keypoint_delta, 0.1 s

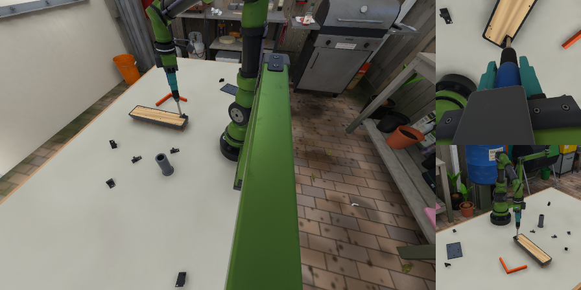R -189 322 578, -5 100 -2, -41 0 91, 34. Camera 540, 0 78 62, 100 0 0

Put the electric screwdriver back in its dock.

R502491497496500509504500491
